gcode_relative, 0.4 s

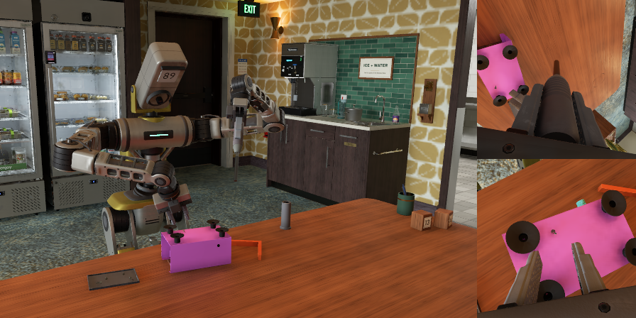R 405 -48 928, -35 42 -84, 34 89 31, 36. L 457 140 1189, 45 -34 -83, 71 -43 56, 32. Base. Camera 1692 -629 1411, -83 52 -20, 53 85 2

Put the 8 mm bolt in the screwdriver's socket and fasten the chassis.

T1 G91 G1 X-6.6 Y7.2 Z-0.3 A-4.8 B-7.5 C13.8 S31.0
T2 G91 G1 X0.0 Y0.0 Z0.0 A0.0 B0.0 C0.0 S22.1
